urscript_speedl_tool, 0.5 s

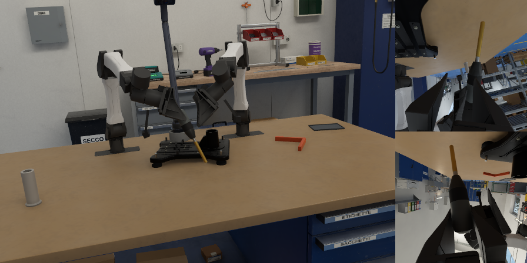R -70 288 1261, 95 32 -3, -6 27 96, 37. L -9 318 1304, -74 58 -33, 12 -37 -92, 54. Camera 1251, -2 26 97, 100 6 0

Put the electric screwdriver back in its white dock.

speedl(in_tool([-0.008, -0.146, -0.144, 0.53, 0.31, 0.42]), a=5) # right
rq_move(163) # right
speedl(in_tool([-0.131, -0.122, -0.038, 0.25, 0.79, 0.61]), a=5) # left
rq_move(71) # left
